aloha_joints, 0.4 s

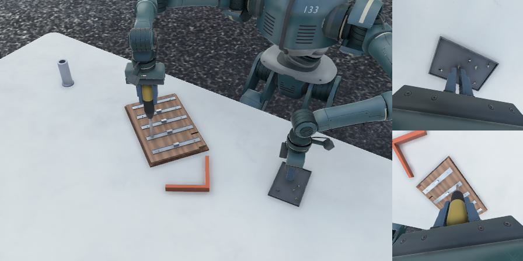R joints 97 41 -92 76 -85 93 5, 550 -262 941, -1 1 -100, 50 -87 -1, 33. L joints 86 44 -104 100 -96 74 164, 461 199 789, 1 0 -100, 96 29 1, 8. Torso joints 326. Base. Camera 1266 364 1692, -62 -39 -68, -54 84 1
[1.502, 0.767, -1.810, 1.742, -1.675, 1.297, 2.862, 0.08, 1.690, 0.720, -1.608, 1.330, -1.490, 1.629, 0.082, 0.30, 0.326, 0.000, 0.000, 0.000]

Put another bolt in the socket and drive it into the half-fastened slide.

[1.498, 0.763, -1.811, 1.737, -1.677, 1.294, 2.844, 0.08, 1.686, 0.717, -1.612, 1.331, -1.496, 1.627, 0.084, 0.00, 0.326, 0.000, 0.000, 0.000]
